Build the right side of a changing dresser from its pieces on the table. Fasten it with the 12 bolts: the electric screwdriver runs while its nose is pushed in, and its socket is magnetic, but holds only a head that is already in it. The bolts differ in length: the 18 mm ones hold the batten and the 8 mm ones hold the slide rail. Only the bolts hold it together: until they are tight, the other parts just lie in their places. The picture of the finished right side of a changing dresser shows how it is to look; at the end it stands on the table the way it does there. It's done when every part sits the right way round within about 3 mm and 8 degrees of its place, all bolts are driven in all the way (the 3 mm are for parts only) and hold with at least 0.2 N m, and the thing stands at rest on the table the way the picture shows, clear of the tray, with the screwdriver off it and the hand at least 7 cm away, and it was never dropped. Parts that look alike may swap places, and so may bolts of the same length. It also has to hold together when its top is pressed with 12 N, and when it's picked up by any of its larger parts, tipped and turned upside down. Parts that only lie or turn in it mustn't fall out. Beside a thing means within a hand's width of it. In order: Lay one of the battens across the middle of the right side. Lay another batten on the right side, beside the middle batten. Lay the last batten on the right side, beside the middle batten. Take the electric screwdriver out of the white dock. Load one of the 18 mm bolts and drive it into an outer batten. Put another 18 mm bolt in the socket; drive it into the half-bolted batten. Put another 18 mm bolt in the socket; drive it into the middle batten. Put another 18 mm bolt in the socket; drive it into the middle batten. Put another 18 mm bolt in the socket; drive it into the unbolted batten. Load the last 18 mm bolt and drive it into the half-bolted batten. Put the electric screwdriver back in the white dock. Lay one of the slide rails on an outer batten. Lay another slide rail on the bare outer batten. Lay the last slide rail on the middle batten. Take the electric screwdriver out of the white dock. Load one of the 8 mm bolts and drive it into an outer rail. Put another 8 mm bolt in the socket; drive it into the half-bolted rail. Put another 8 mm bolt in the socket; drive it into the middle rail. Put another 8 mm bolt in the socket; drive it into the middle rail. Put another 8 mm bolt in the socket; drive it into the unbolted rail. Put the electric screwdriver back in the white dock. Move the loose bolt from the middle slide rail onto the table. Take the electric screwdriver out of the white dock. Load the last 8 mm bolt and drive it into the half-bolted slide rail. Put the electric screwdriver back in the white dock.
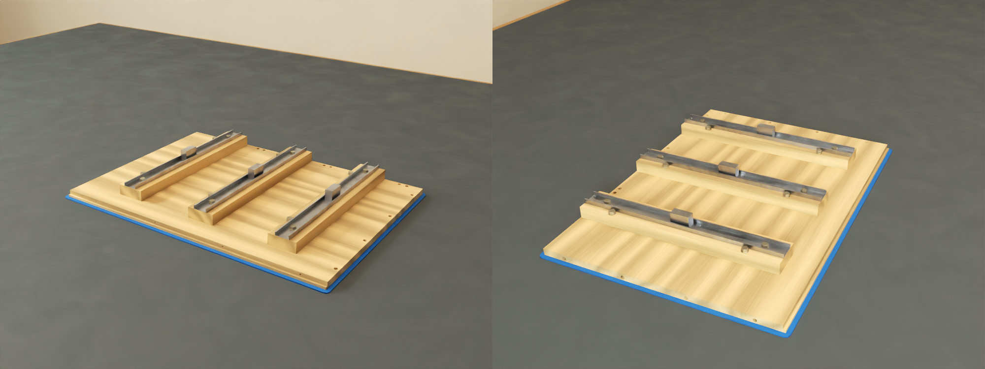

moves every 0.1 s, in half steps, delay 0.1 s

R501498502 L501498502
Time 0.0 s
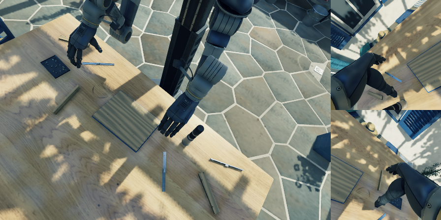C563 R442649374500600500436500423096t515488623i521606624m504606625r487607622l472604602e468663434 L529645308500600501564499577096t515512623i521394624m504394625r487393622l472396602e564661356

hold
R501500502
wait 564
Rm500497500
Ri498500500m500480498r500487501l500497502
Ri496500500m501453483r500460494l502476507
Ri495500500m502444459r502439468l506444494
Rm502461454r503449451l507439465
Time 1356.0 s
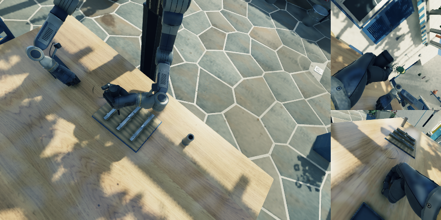C563 R402728394511598518587500450000t517538605i519552607m507543570r490541562l479539556e400652460 L462649340418492557556514582000t536437603i520465571m505466571r491470566l479471564e526671408

R502500506t501505498i501496498m500500497r499501497l500501498
R502496506l501501498
R502488506i501495498m500500497l501501498
R501482504m500500497r500501497l500501498e490494508
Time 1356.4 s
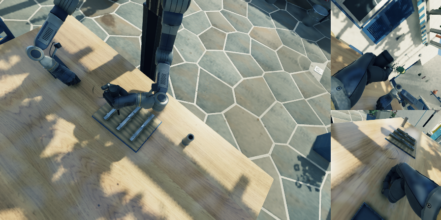C563 R403727394511598518587500450000t518539605i520552607m507543567r490542559l479541554e400652461 L462649340418492557556514582000t536437603i520465571m505466571r491470566l478471564e526671408

R501480504l500500498
R499484503m500501498l500500498
R501492502m500501498r500501498
Lm501491488r499487491
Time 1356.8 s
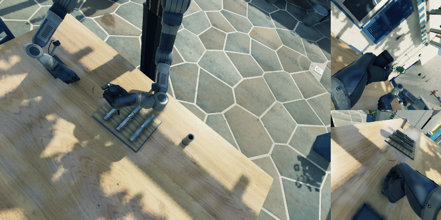C563 R402724395510598518587500450000t518539605i519552607m507544564r490543557l478541552e398652463 L462649340418492557556514582000t536437603i520465571m505466571r491470566l478471564e526671408

Rm500501499
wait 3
Li502492485
Ll500488481
R501496502 L501496504m500491488
R499488498500502500500 L499488509494502496500r498487491
R498476494500506500500 L498478518489504493500
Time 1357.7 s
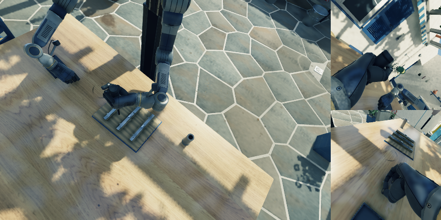C563 R403723394511598518587500450000t518539605i519552607m507545563r490543556l478541551e398652463 L462649340419493558556514581000t536437603i520465571m506466570r491471566l479471564e526671408

R506466487500516500500 L494466532481508488500l499488482
R517464481501526497500 L491462546470512481500m499491488e508498487
R527488480501530497500 L489472557459518474500i501492485
R529518481501532497500 L487486564453520470500
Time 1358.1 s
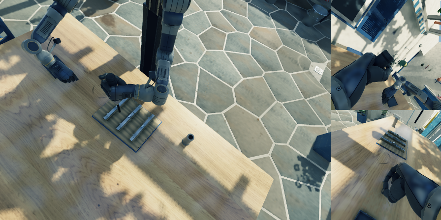C563 R405717390514598517578499438000t518539605i519552607m507545563r490543556l478541551e398652465 L460643348423512563564521574000t536437603i520465571m505466570r491471566l479471564e527671407

R525538487501526497500 L483500570453522470500
R514546493499516498500 L482514574451522471500
R506536498 L481526577451522469500
R501522502 L480532580451520469500
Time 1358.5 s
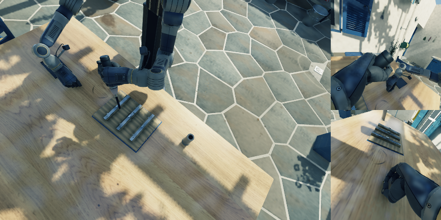C563 R409725387519597515567499426000t518539605i519552607m507545563r490543556l478541551e403656467 L457646363441551563580528553000t536437603i520465571m505466570r491471566l479471564e527671406

R501510504 L480538580451520471500
R501504504 L482544581451522471500
L482550579451522469500
Rt500505498 L482554579451520469500
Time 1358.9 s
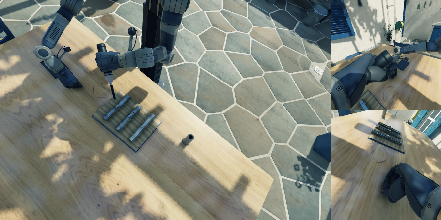C563 R409728388518597515567498426000t518539605i519552607m507545563r490543556l478541551e404657466 L454657381466582545593523529000t536437603i520465571m505466570r491471566l479471564e527671412

L484558578451520471500m500490488
L484560578452522473500
Ri501495497 L485562576460524478500r499487492
L486566573469528486500
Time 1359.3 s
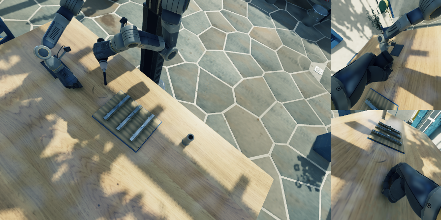C563 R409727388518597515567498426000t517539606i519552608m507545563r490543556l478541551e404657466 L450672397490598516599509506000t536437603i520465571m505466570r491471566l479471564e531671421

L488570568487534498500
L489570564505542509500
L491574558518546515500
L493576556525548516500
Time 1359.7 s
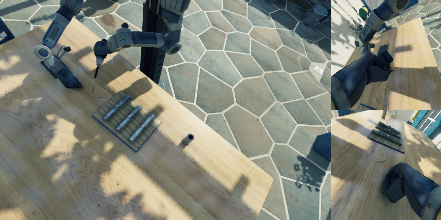C563 R409727388518597515567498426000t517539606i520552608m507545563r490543556l478541551e404657466 L447688412494599513597509477000t536437603i520465571m505466570r491470566l479471564e536669431

L492578550528550520500
L491578546529550521500r498487492
L492578541526546520500
L490578538523542517500
